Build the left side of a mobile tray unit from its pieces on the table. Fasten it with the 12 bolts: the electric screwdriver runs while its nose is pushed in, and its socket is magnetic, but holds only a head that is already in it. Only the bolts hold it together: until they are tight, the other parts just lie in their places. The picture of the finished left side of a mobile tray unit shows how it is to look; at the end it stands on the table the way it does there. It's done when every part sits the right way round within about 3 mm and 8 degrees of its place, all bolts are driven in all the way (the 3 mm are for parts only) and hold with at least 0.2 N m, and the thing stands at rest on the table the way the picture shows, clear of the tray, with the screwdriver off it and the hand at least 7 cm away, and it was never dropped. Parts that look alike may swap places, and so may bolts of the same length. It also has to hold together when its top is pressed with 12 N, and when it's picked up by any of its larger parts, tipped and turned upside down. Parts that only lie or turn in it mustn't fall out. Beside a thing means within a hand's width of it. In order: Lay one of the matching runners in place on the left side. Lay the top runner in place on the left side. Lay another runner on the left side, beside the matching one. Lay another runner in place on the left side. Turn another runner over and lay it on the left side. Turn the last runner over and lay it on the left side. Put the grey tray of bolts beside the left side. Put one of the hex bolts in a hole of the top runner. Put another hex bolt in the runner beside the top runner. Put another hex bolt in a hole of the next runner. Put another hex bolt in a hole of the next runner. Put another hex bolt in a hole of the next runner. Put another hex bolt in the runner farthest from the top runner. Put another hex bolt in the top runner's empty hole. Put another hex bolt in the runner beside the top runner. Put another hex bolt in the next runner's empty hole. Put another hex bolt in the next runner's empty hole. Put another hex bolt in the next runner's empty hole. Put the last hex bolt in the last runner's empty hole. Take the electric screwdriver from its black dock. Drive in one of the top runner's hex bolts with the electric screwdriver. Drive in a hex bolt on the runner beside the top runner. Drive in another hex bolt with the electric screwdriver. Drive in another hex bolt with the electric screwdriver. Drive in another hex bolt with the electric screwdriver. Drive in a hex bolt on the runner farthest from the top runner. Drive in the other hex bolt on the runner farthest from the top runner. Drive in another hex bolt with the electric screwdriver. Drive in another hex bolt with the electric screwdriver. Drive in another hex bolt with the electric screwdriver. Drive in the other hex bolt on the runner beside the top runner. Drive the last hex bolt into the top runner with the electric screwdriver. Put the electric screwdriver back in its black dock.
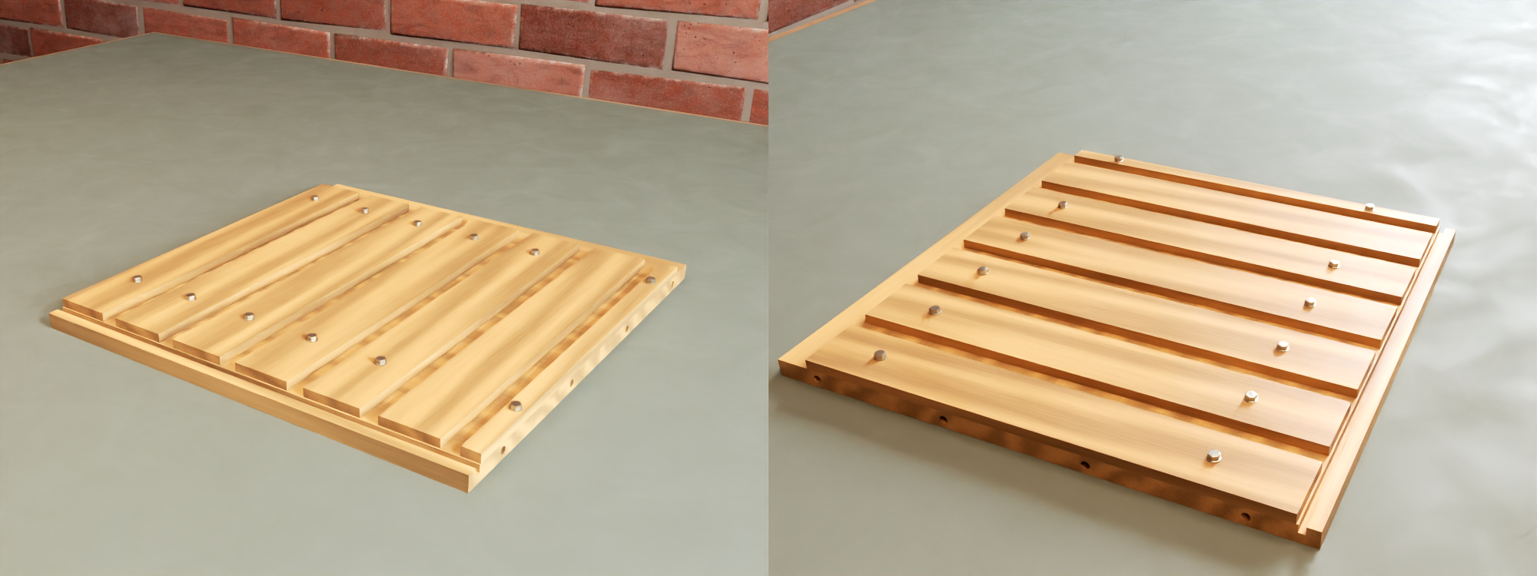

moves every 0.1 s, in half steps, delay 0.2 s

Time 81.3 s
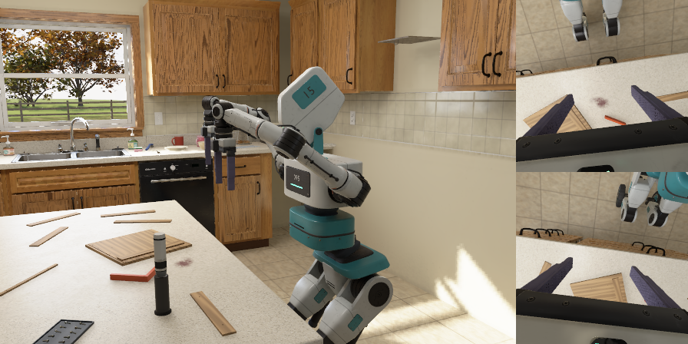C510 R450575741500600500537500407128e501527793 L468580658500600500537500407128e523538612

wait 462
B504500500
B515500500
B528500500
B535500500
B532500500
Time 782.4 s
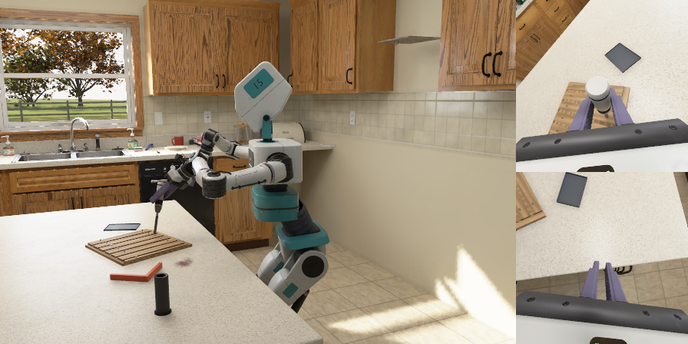C510 R414610818459591496489500599014e466575887 L385609732429569513539524589032e461579654

L453494510523500493500e495508507
L467502510518500496500
L486506504508500499500
L500514500
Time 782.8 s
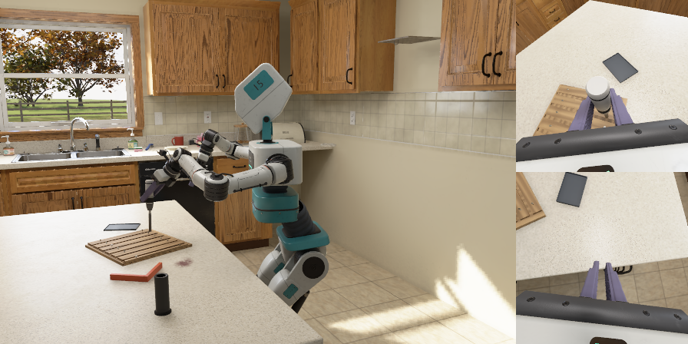C510 R414610818459591496489500599014e466574887 L375608733435571527540502592032e460580655

L504508498
L504504500
L504502502
L502502504
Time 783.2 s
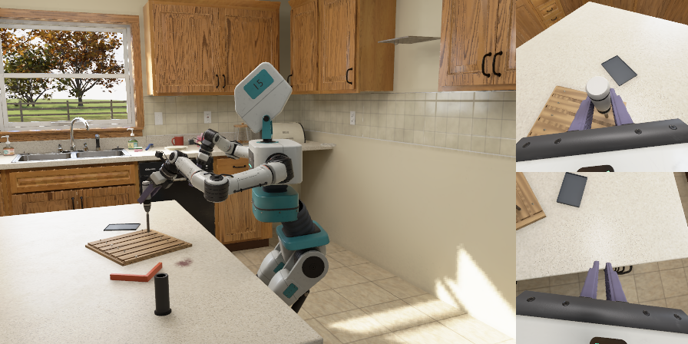C510 R414610818459591496489500599014e466575887 L374610733435570529540500592032e461582654

L496502504
L496502500
L497502494
hold
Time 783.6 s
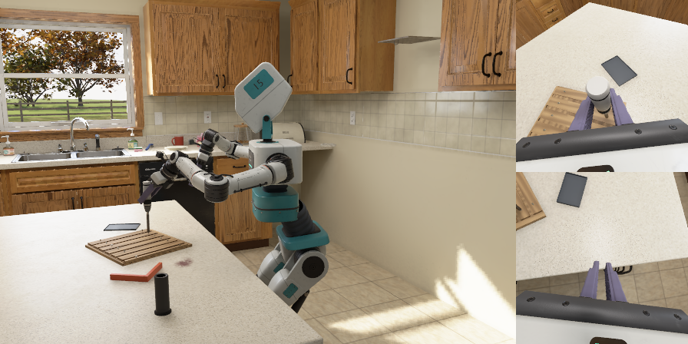C510 R414610818459591496489500599014e466574887 L374610733435571528540500592032e460581655

L502502496
L502504500
L502508500
L502512500
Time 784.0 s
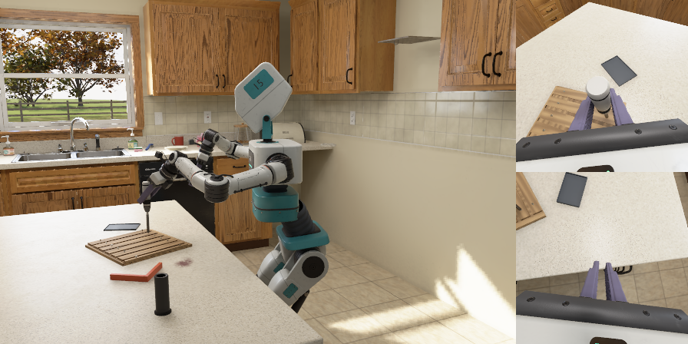C510 R414610818459591496489500599014e466575887 L374610733435570529540499592032e461582654

L502514500
hold
hold
hold
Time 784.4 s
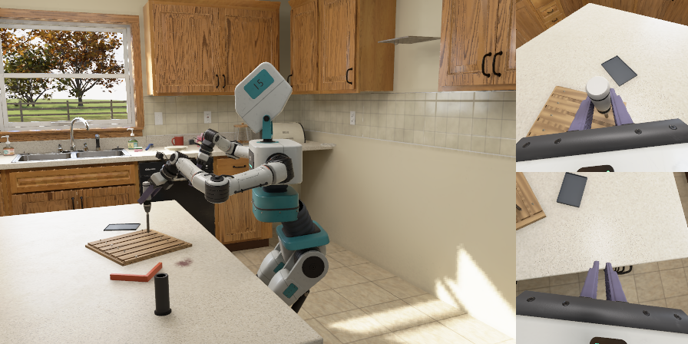C510 R414610818459591496489500599014e466574887 L374610733434570529540500592032e461582654

hold
hold
hold
L500514500
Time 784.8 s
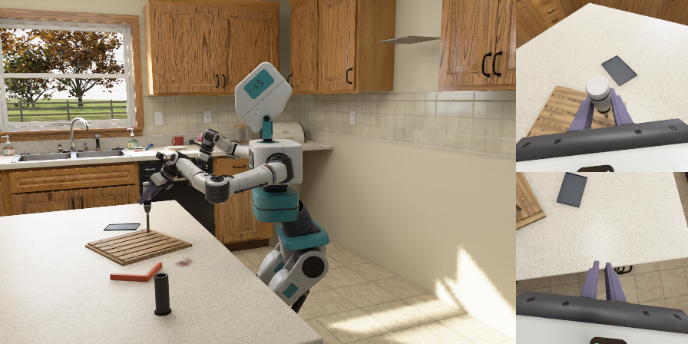C510 R414610818459591496489500599014e466575887 L374610733434570529540500592032e461582654

hold
L500514500
hold
hold
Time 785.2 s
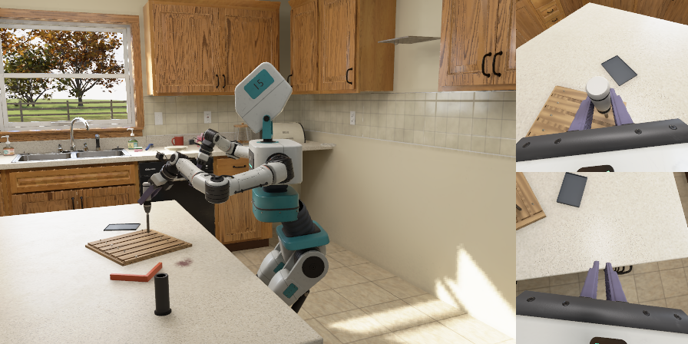C510 R414610818459591496489500599014e466575887 L374611733435570529540500592032e461583654

hold
L500514500
hold
hold
